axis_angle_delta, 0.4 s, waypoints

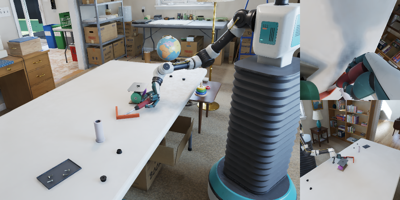R 557 -431 47, 94 -8 -32, -13 81 -58, 23, tips 16 31 123, 23 68 125, 6 69 124, -10 43 56, -22 42 51. Base. Camera 1282 652 682, -52 -74 -43, -81 59 -4

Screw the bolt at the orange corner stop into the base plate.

position: 0.4 0.0 0.0; gripper: 0.8; thumb: 0.0 1.7 -0.6; index: -0.1 -0.7 -0.1; middle: 0.0 -1.3 -0.5; ring: 0.0 0.0 0.0; little: 0.1 -0.1 0.0
base: 0.0 0.0 0.0
